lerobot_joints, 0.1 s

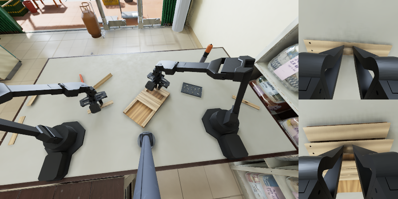R joints 52 25 88 1 67 94, 336 -107 49, -1 0 -100, -67 -74 1, 17. L joints 42 -2 136 -1 46 64, 257 297 17, 0 1 -100, 38 -92 -1, 17. Head -6 60. Camera -94 -7 652, 50 -5 -87, -10 -100 0
{"right_j1.pos": 52.4, "right_j2.pos": 25.4, "right_j3.pos": 88.4, "right_j4.pos": 0.7, "right_j5.pos": 66.5, "right_j6.pos": 94.0, "right_grip.pos": 25, "left_j1.pos": 41.6, "left_j2.pos": -1.9, "left_j3.pos": 136.1, "left_j4.pos": -0.6, "left_j5.pos": 46.4, "left_j6.pos": 64.4, "left_grip.pos": 25, "pan.pos": -5.6, "tilt.pos": 60.0}

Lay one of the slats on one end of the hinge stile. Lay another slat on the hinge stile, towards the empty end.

{"right_j1.pos": 52.5, "right_j2.pos": 25.7, "right_j3.pos": 88.4, "right_j4.pos": 0.7, "right_j5.pos": 66.1, "right_j6.pos": 94.4, "right_grip.pos": 19, "left_j1.pos": 41.6, "left_j2.pos": -1.9, "left_j3.pos": 136.1, "left_j4.pos": -0.6, "left_j5.pos": 46.4, "left_j6.pos": 64.4, "left_grip.pos": 19, "pan.pos": -5.6, "tilt.pos": 60.0}
